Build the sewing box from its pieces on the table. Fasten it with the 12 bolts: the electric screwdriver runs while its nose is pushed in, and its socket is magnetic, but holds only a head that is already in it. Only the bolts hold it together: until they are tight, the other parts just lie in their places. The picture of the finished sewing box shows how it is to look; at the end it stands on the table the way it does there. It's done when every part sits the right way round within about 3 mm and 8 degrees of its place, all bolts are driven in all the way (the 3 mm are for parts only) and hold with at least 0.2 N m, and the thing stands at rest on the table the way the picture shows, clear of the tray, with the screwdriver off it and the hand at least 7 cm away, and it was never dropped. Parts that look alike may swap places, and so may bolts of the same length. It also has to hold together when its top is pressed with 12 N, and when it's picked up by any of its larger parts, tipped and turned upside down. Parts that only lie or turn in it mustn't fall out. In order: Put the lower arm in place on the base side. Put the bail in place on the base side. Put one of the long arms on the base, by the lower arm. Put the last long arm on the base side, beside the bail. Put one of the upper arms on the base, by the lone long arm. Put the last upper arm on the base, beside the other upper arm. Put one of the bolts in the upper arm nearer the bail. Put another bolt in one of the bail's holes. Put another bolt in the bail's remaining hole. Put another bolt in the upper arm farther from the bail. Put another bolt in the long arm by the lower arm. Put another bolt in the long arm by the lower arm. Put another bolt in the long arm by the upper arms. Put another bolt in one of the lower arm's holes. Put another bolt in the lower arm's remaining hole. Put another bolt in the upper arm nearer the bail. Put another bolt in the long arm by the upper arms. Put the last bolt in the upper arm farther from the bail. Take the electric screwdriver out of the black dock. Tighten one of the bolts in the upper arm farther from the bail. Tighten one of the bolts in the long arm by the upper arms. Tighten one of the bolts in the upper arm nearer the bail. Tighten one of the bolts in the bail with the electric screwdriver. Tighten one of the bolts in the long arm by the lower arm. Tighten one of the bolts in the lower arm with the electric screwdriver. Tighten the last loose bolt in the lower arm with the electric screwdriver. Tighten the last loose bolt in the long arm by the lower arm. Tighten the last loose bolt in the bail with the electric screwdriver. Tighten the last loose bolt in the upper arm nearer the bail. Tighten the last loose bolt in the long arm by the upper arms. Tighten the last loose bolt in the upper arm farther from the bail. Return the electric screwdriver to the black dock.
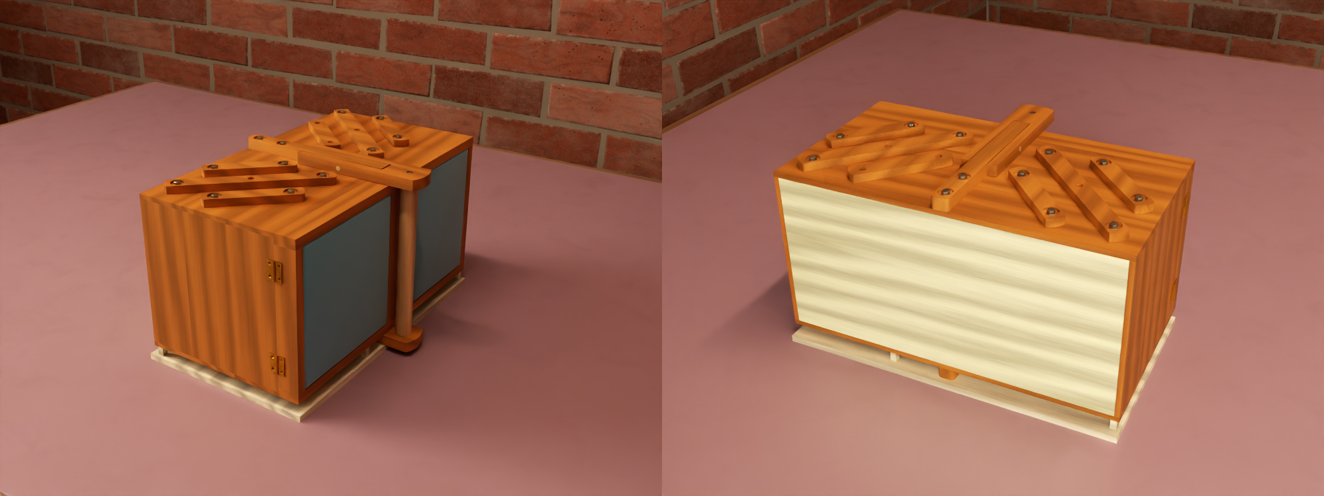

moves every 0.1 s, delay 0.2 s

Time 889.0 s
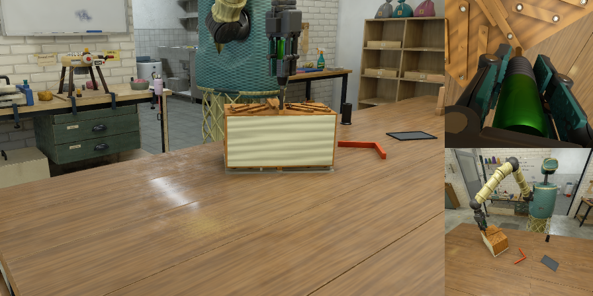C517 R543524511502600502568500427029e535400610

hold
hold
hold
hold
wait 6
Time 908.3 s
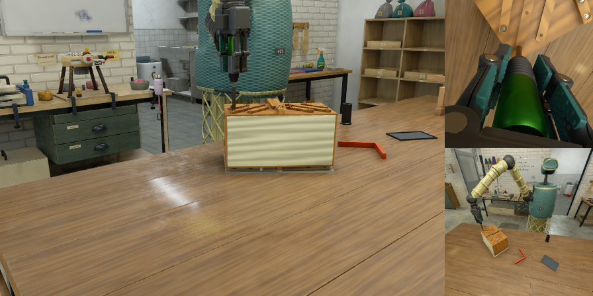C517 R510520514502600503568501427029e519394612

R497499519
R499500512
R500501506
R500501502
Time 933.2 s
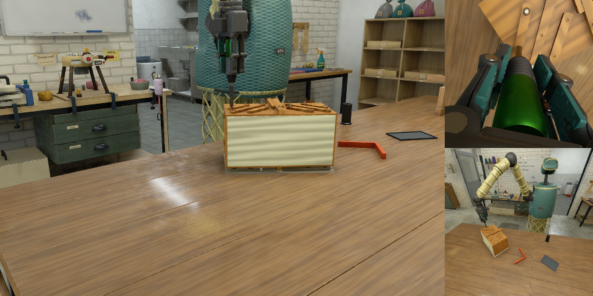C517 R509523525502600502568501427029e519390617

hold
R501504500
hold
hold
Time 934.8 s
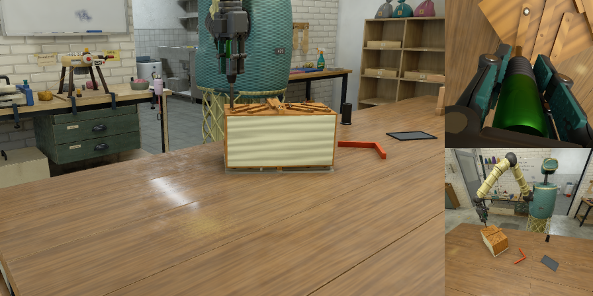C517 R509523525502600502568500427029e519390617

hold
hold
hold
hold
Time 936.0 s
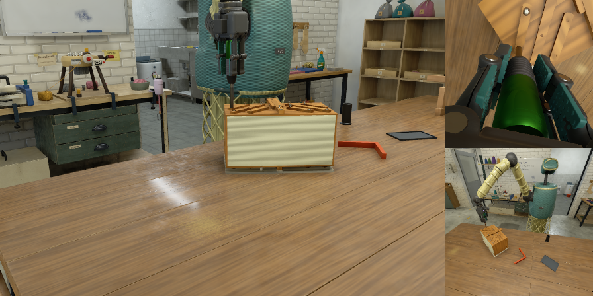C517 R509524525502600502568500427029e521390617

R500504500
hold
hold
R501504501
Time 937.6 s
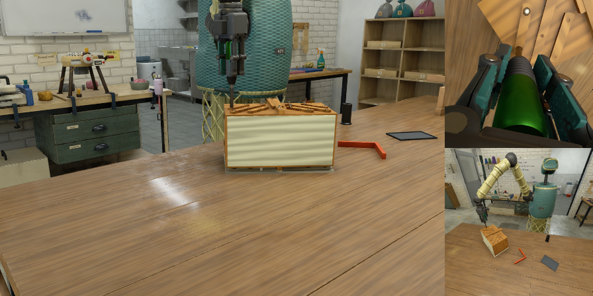C517 R509524525502600502568500427029e521391617

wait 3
R500505501
hold
R501504500
hold
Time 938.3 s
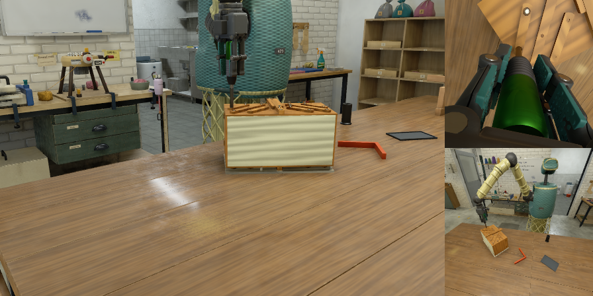C517 R509524525502600502568500427029e521391617

hold
R500504501
hold
hold
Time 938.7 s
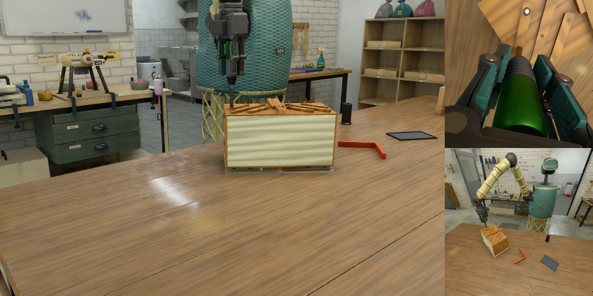C517 R509524525502600503568501427029e521391617

hold
R501505501
hold
hold
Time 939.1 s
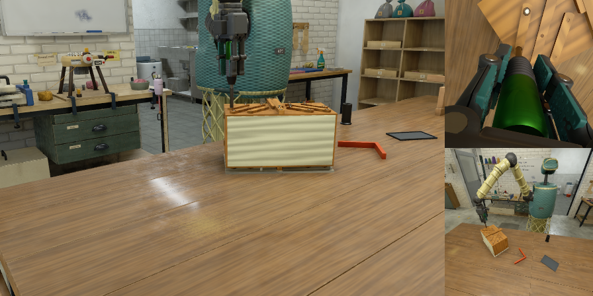C517 R509524525502600502568500427029e521391617

hold
hold
hold
R500498500
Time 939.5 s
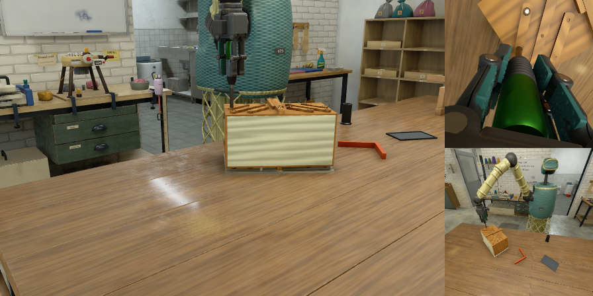C517 R509524525502600502568500427029e521391617

R500489500
R503483504
R508480509
R515485517
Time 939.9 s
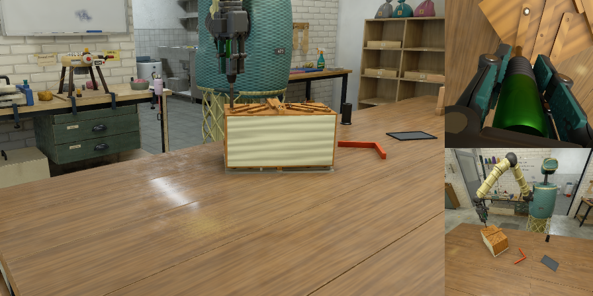C517 R509523525502600503568501427029e521390617

R522493522
R522499521
R516500516
R508500509
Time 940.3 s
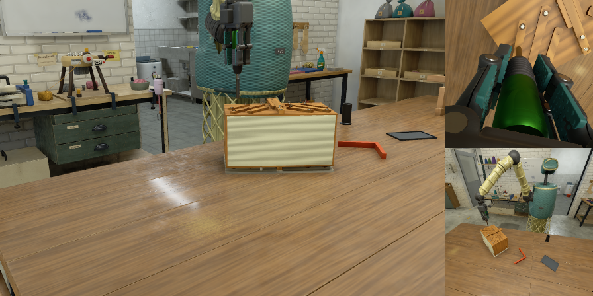C517 R515517531502600502568500427029e524386624

R503500505
hold
hold
hold
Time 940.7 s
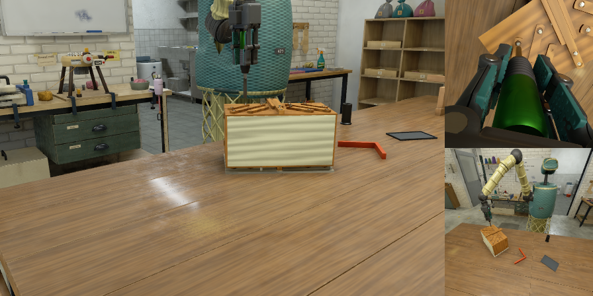C517 R519518536502600503568501427029e527384628

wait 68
R501500502
R501504504
R502507505
R501509504
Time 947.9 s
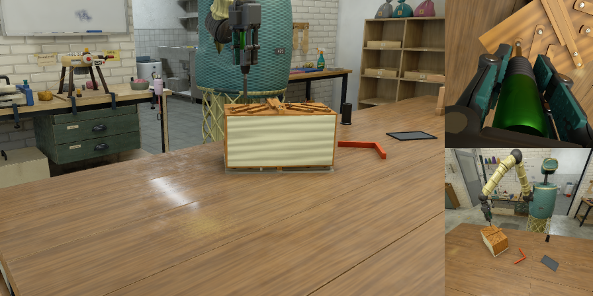C517 R519518536502600503568501427029e527384628

R501508502
R500506500
R500506501
hold
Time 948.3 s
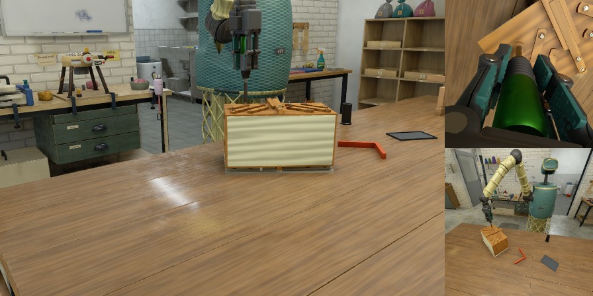C517 R520522537502600502568500427029e527385627

R500503501
hold
R500504501
hold
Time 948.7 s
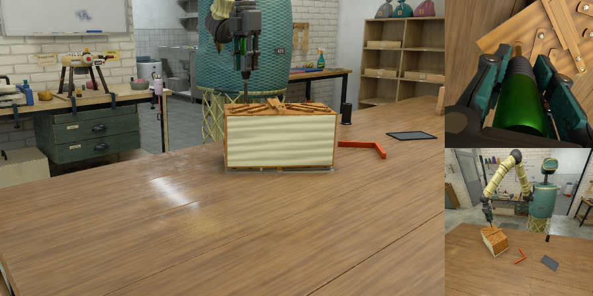C517 R520522537502600502568500427029e527385626

hold
R500503501
hold
hold
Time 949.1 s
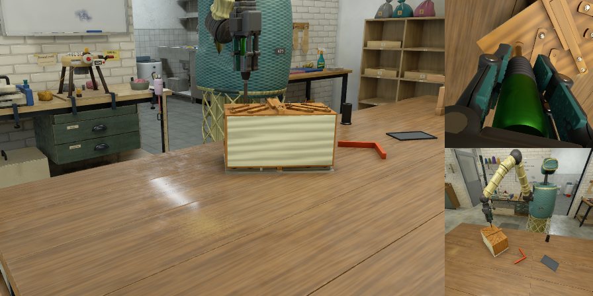C517 R520523537502600502568500427029e527385626

R501504500
hold
hold
R500504501
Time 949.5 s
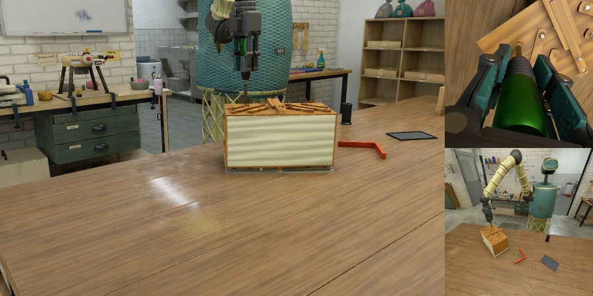C517 R520523537502600502568500427029e527385626

hold
hold
hold
R500504500
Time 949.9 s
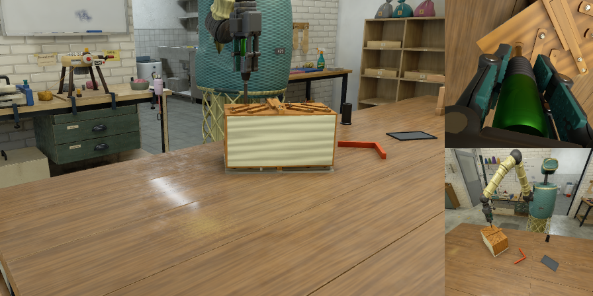C517 R520523537502600502568500427029e527385626

hold
hold
R500504501
hold
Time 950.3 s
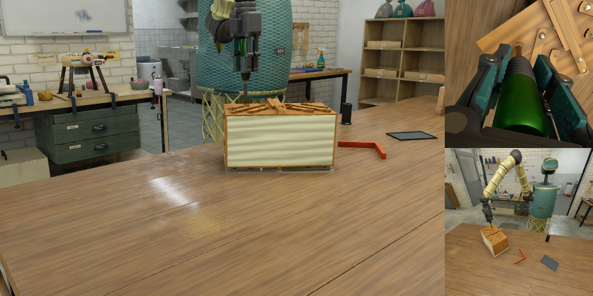C517 R520523537502600502568500427029e527386626

R501504501
hold
hold
R500504500
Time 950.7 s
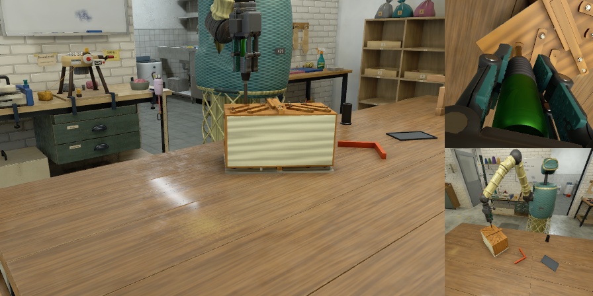C517 R520523537502600502568500427029e527385626

hold
hold
R500504501
hold
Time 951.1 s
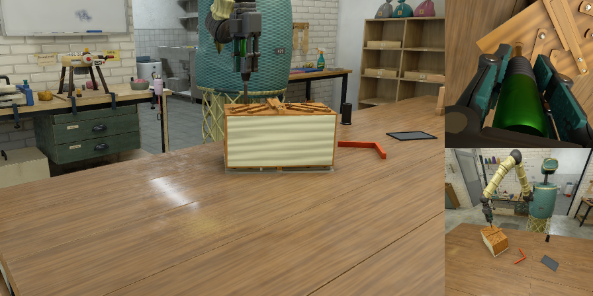C517 R520523537502600502568500427029e527386625

R500504501
hold
hold
hold
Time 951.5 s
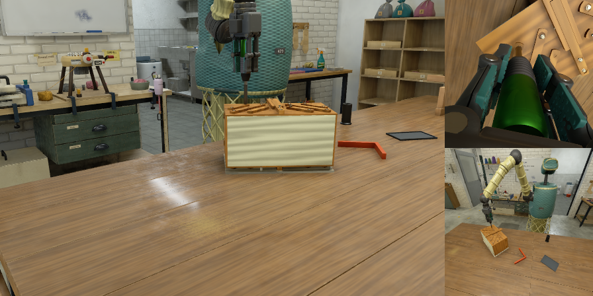C517 R520524537502600502568500427029e527386625

R501505501
hold
R500504500
hold
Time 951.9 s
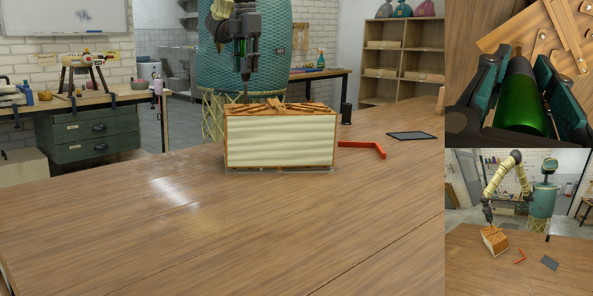C517 R520524537502600502568500427029e527386625

hold
R500504501
hold
hold
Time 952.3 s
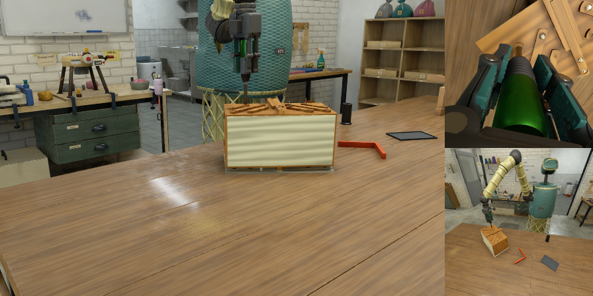C517 R520524537502600502568500427029e527386625

hold
hold
R500505501
hold
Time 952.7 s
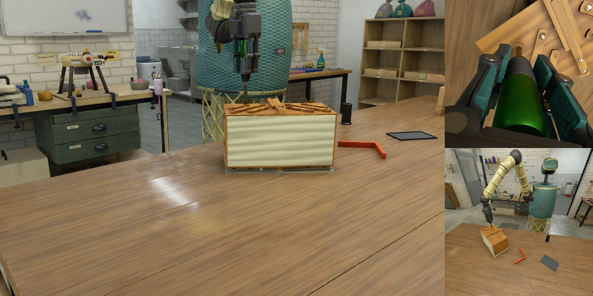C517 R520524537502600502568500427029e527386625

hold
R501504500
hold
hold
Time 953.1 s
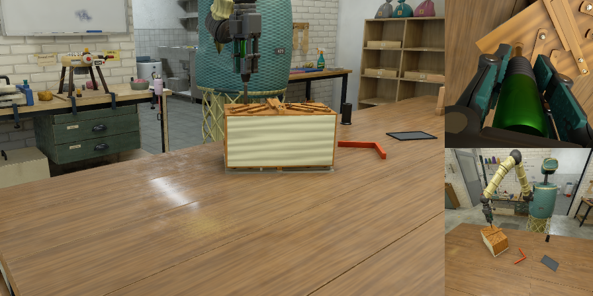C517 R520524537502600502568500427029e527386625

R500504501
hold
hold
hold
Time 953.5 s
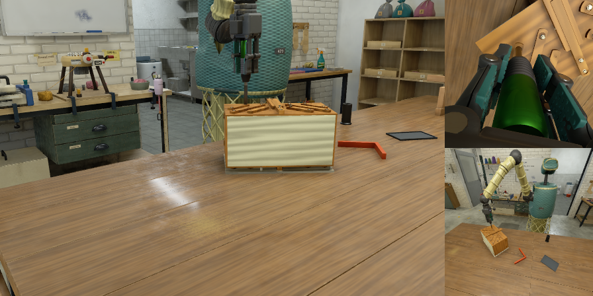C517 R520524537502600502568501427029e528386625

hold
R500504501
hold
hold
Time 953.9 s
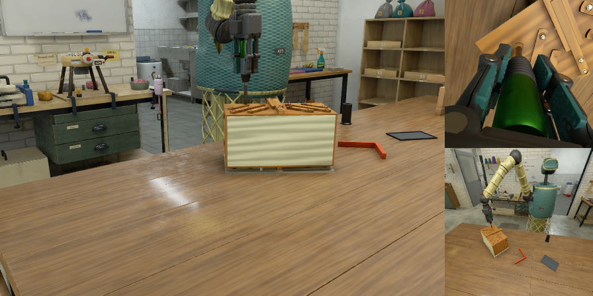C517 R520524537502600502569500427029e527386625

hold
hold
hold
hold
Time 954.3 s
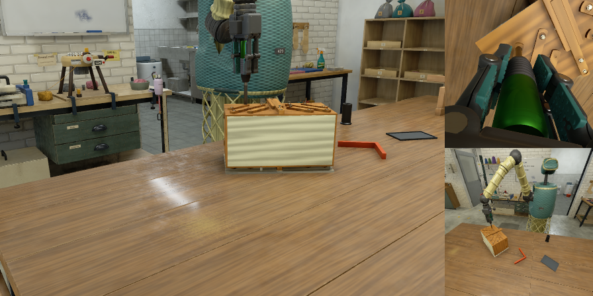C517 R520524537502600502568500427029e527386625

hold
hold
hold
hold
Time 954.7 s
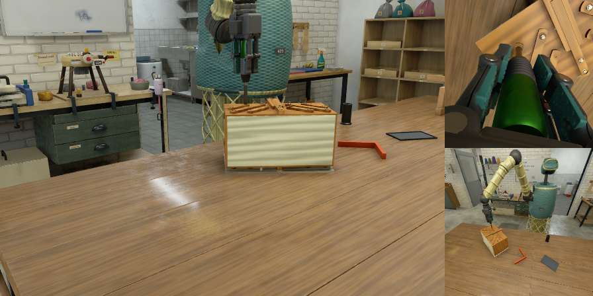C517 R520524537502600502568500427029e527386625

hold
hold
hold
hold
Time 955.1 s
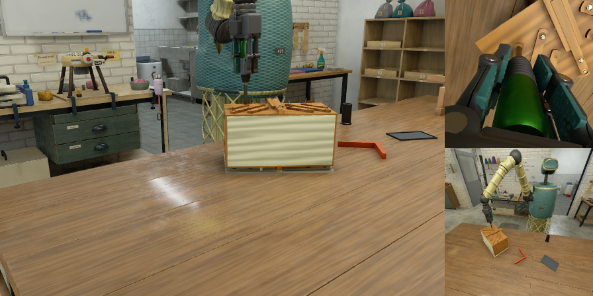C517 R520524537502600502568500427029e527386625

hold
hold
hold
hold
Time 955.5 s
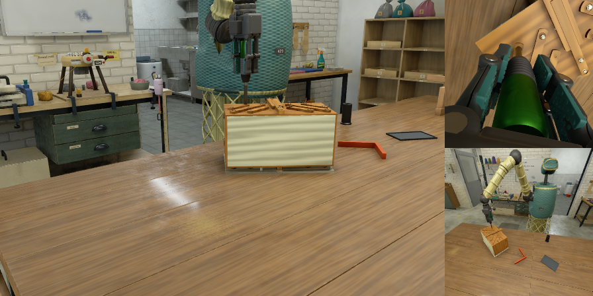C517 R520524537502600502568500427029e527386625

hold
hold
hold
hold
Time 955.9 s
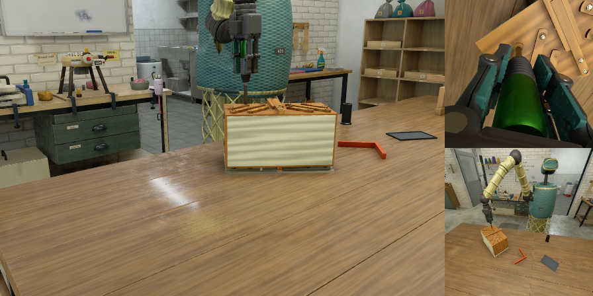C517 R520524537502600502568500427029e527386625

hold
hold
hold
hold
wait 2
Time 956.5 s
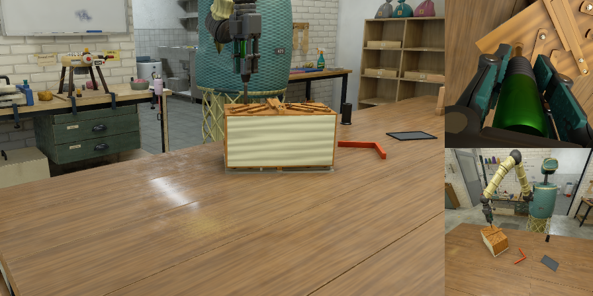C517 R520524537502600502568500427029e527386625

hold
hold
hold
hold
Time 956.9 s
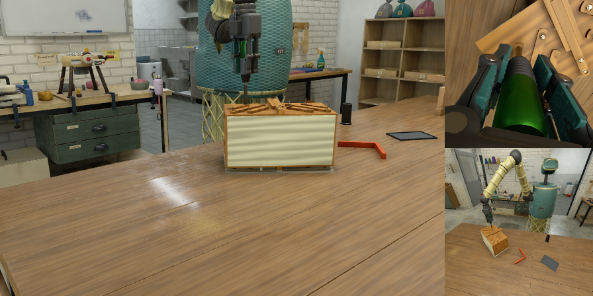C517 R520524537502600502568500427029e527386625

hold
hold
hold
hold
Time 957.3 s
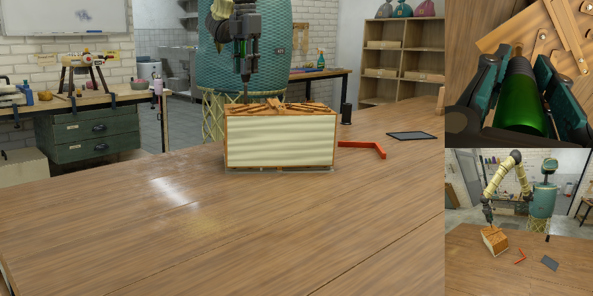C517 R520524537502600502568500427029e527386625

hold
hold
hold
hold
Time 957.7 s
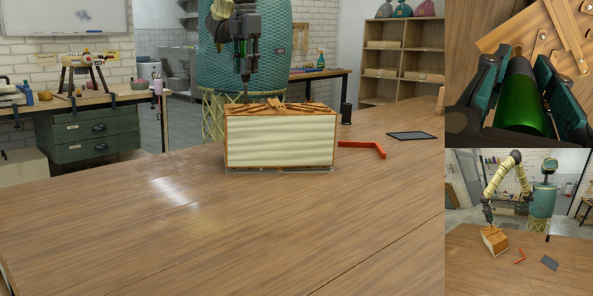C517 R520524537502600502568500427029e527386625

hold
hold
hold
hold
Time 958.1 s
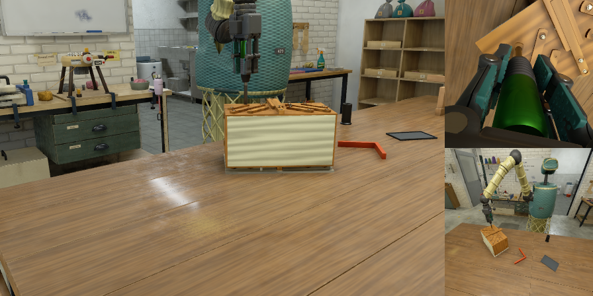C517 R520524537502600502568500427029e527386625

hold
hold
R500502501
R500495501
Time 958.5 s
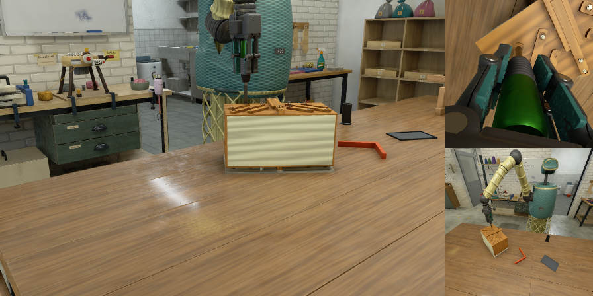C517 R520524537502600502568500427029e527386625

R501487501
R505483501
R511482500
R520489499
